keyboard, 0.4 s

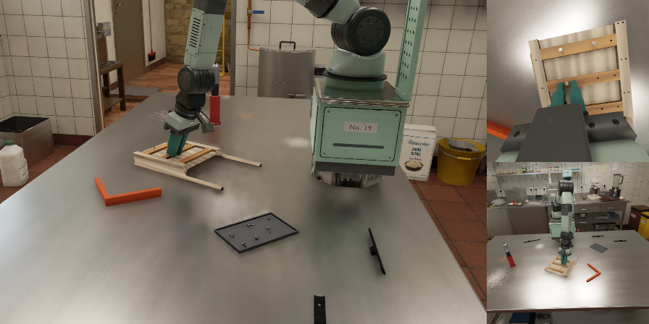R -182 424 1165, -30 93 19, 52 0 85, 13. Camera 469, 1 36 93, 100 -3 0

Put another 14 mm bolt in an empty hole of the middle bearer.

> d4 r23 s11 k2 e1 l2
